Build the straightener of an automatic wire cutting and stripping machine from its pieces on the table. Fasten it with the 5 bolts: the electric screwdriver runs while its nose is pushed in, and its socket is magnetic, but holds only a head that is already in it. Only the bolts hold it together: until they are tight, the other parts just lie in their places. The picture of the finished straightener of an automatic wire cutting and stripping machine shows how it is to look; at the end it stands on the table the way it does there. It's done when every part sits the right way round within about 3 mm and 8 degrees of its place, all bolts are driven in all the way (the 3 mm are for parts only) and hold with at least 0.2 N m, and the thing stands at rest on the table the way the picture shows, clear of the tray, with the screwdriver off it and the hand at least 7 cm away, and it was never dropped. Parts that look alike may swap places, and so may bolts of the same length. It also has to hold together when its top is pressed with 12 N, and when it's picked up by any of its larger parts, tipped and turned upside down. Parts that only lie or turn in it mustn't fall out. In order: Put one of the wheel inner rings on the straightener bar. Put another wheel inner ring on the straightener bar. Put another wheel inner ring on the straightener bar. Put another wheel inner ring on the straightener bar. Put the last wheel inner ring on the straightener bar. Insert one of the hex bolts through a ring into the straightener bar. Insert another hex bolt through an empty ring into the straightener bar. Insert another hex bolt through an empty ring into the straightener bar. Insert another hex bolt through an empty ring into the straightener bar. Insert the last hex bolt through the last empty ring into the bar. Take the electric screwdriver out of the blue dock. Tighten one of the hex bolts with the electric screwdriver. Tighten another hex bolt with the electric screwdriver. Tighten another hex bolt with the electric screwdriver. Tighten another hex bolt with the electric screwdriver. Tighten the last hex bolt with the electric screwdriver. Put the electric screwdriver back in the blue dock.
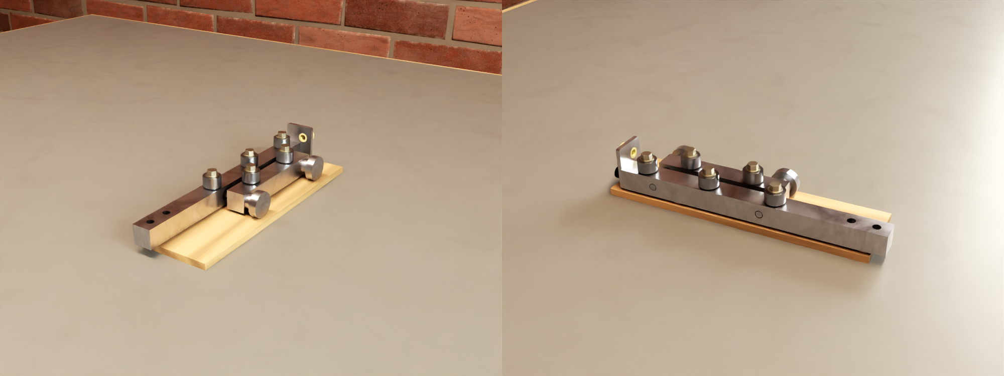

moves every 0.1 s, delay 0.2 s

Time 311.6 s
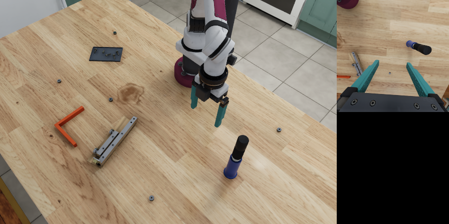C554 R525668370499600499570500429080

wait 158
R502501501500500500460
R510506507502502501460
R519512513505505503460
R529519516507507504460
R536525519508508505472
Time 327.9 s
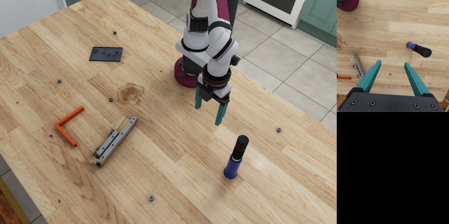C554 R528670372498600501569503427060

R537529520507509507500
R537531519506509508500
R538530517505509508500
R539530516503509509500
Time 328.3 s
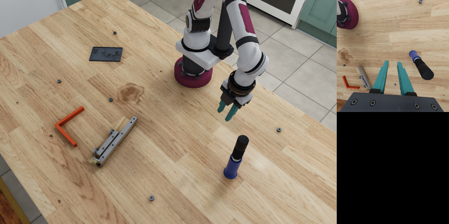C554 R543681380488599512558517420025

R539530516501509510500
R539530515500509510500
R539530514498509509500
R540530513495508509500
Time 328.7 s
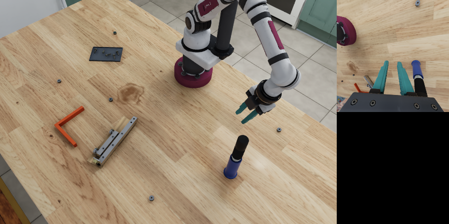C554 R559694388475595518543527414025

R540530512493508509500
R541530511491508507500
R543528511490508506500
R544526512489508504500
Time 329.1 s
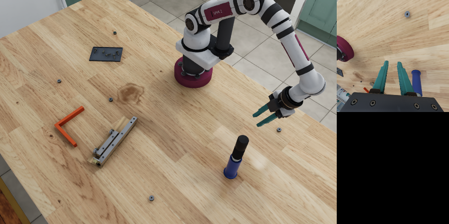C554 R577708394463592514528525407025

R541527512488507503500
R538527511488507501500
R533526509490506500500
R527524507492505500500
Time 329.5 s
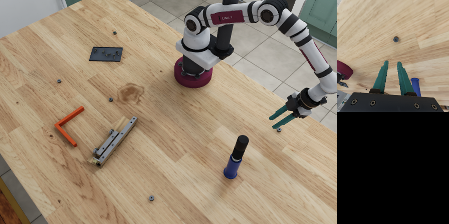C554 R595719399457590503516511402025

R517520504495504499500
R508515501497503499500
R503509500
hold
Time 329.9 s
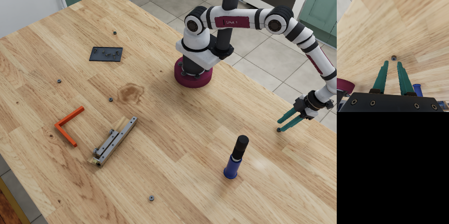C554 R604729402456590497508500400025

hold
hold
hold
hold
hold
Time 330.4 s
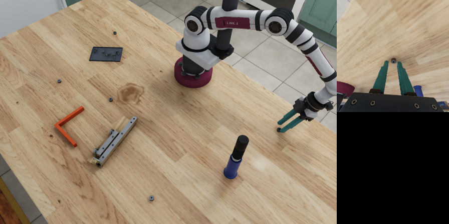C554 R605730402457590496508500400025

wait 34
R499500500
R496501499
R495502498
R497504498
R499505499
R500505500
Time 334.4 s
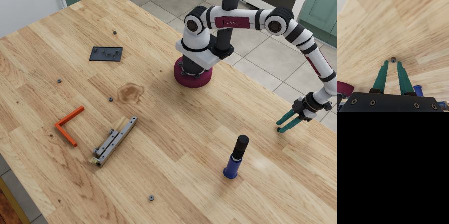C554 R604731402457590496508500400025

R500505500500500500484
hold
R500501500
hold
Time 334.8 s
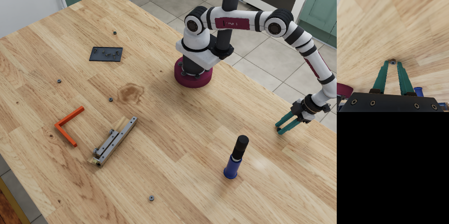C554 R603733401456590497508500400025

hold
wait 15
R500497500
R500492500
R494487500
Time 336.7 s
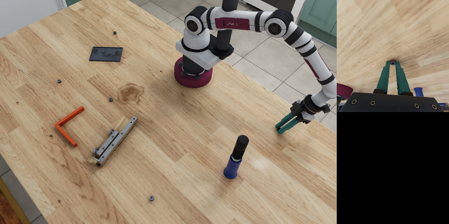C554 R603733401457590496508500400016

R485484500
R472484499
R459486498
R452488497
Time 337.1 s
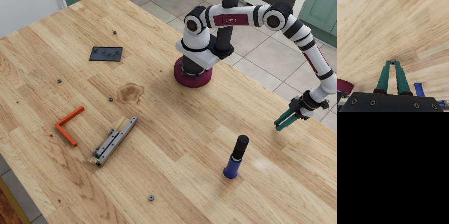C554 R599727401457590496508499400016

R451491497500500502500
R450493498
R448493498
R448494498
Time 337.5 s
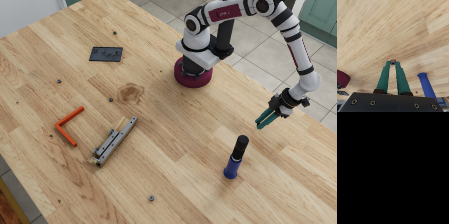C554 R578723400457590496508499400016

R449496498
R449497498
R448498498
R448498498
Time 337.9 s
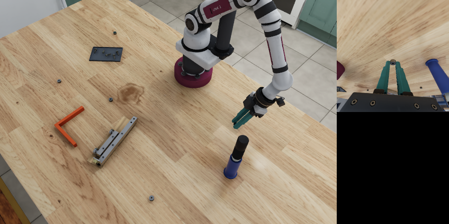C554 R559721399457590496508500400016

R449498497
R450498497
R450498498
R450498498
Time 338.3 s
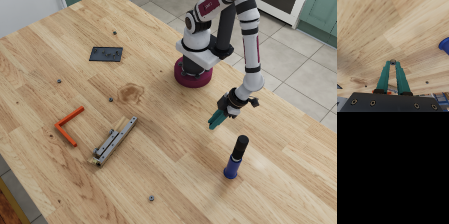C554 R533720397457590496508500400016

R449498497
R448498497
R448499497
R449500497
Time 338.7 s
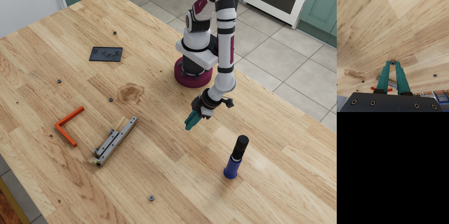C554 R511720396457590497508500400016

R449500497
R449500498
R449500499
R448500499
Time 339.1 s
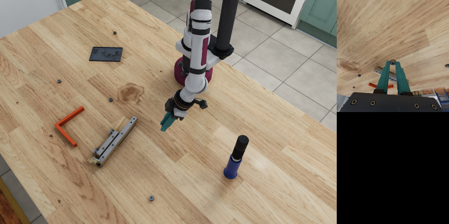C554 R489720395457590497508500400016

R448500498
R452500497
R457501496
R464503497
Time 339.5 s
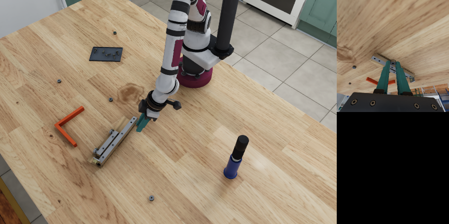C554 R467720394457590497508500400016

R472506498
R483507498
R493508498
R498507499
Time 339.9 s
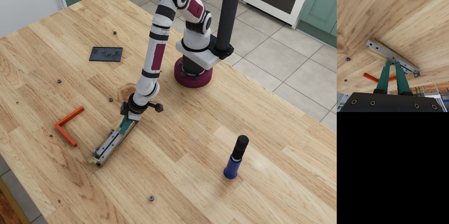C554 R453722393456590497508500400016

R500505500
R500503500
hold
hold
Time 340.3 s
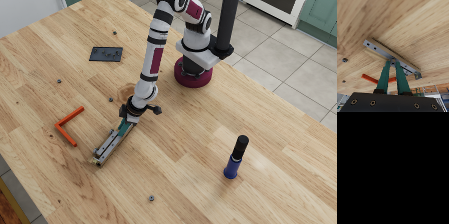C554 R452725392456590497508500400016

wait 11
R500501500
R500502500
R500503500
R500503500
hold
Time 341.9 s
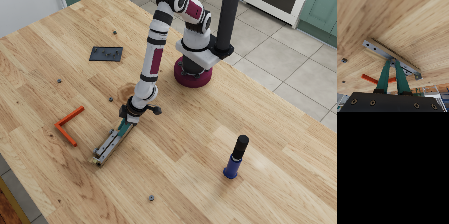C554 R452726392456590497508500400016

R500501500
R500501500500500500514
R500501500500500500509
hold
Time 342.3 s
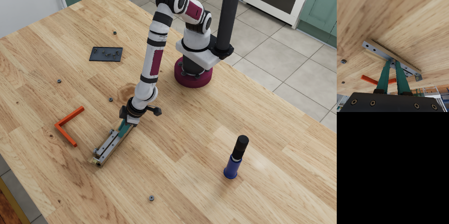C554 R452726392456590497508500400016

hold
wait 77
R500499500
R500494500
R498490502
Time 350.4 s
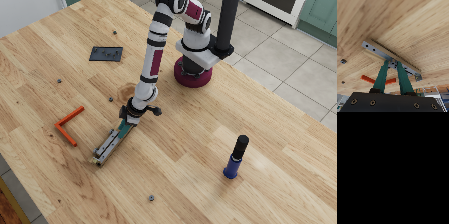C554 R452727392456590497508500400025

R492488509500501499500
R484488517500503499500
R474491526500505500500
R466494533500507501500
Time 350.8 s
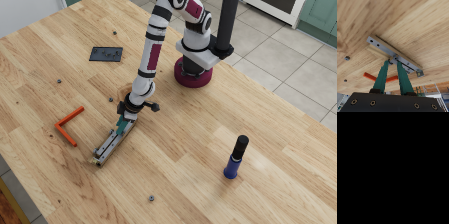C554 R449722395457590497507500400025

R463496536500507501500
R463497537500507500500
R463498537501508500500
R463498537501508501500
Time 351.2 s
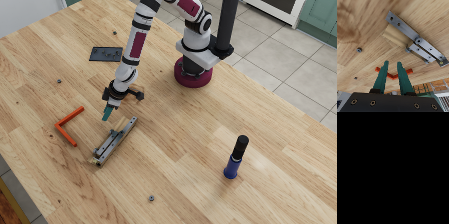C554 R435720409457590500498499400025

R461499537500508501500
R460499536500509501500
R461499536501509501500
R461499536501508501500
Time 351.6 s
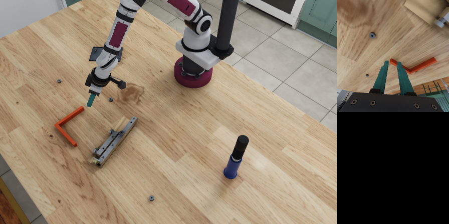C554 R418719425457590505486499401025

R461501536501508501500
R461504537501508501500
R460504537500508501500
R461505536500508501500
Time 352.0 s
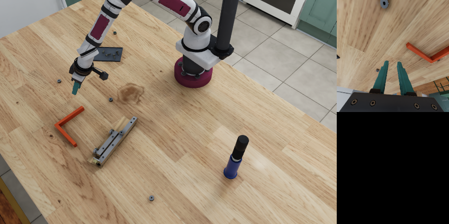C554 R401720441458590511474499404025

R462507535501507501500
R464509533501506501500
R469513528500505501500
R476516521500505502500
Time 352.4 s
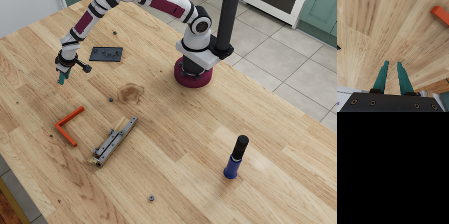C554 R384723456460590515463500407025

R486517512
R494515505501501501500
hold
R500503500
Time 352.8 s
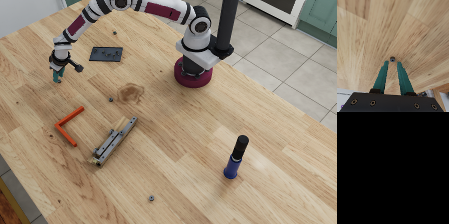C554 R375729464461590518458499409025

hold
hold
hold
hold
hold
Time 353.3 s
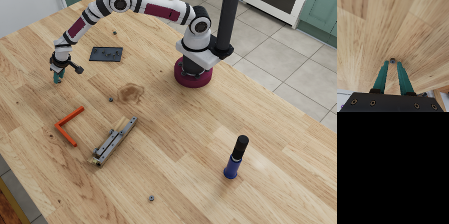C554 R375731464460590518458500409025

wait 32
R499500500
R497500502
R497501503
R498503501
R499505500
R500506500
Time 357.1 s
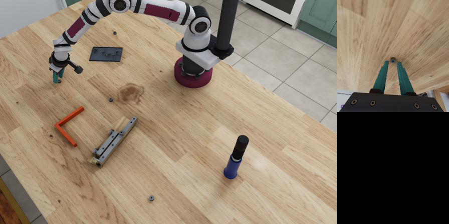C554 R374731465460590518458500409025

R500505500500501500484
R500503500
hold
hold
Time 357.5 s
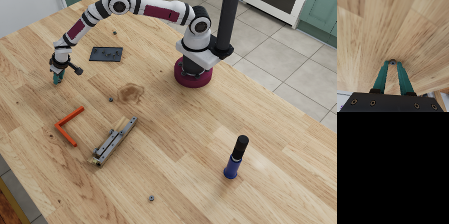C554 R374733465460590518457500410025

hold
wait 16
R500497500
R500492500
R503487497
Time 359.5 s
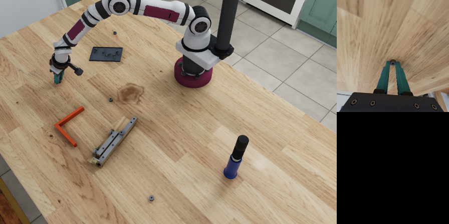C554 R374733465460590518457500410016

R508484492
R515482483
R523484473
R530487467
